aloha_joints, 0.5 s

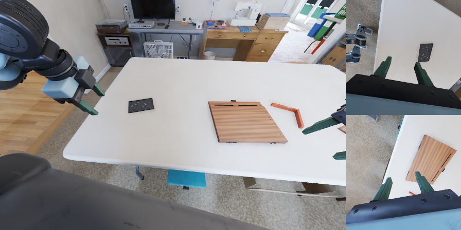R joints 144 72 -93 131 -82 94 -75, 410 -312 1004, 21 0 -98, 71 69 15, 62. L joints 117 69 -62 131 95 -104 -17, 410 310 1006, 21 0 -98, 96 21 20, 62. Torso joints 362. Base. Head 13 50. Camera 205 17 1258, 63 14 -77, 22 -98 0
[2.042, 1.210, -1.078, 2.279, 1.660, -1.818, -0.299, 0.56, 2.519, 1.257, -1.623, 2.285, -1.427, 1.639, -1.302, 0.56, 0.362, 0.000, 0.000, 0.000, 0.222, 0.874]

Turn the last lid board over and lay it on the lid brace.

[2.041, 1.211, -1.079, 2.277, 1.659, -1.817, -0.302, 0.56, 2.518, 1.254, -1.624, 2.285, -1.428, 1.637, -1.300, 0.56, 0.362, -0.032, -0.074, 0.083, 0.222, 0.873]
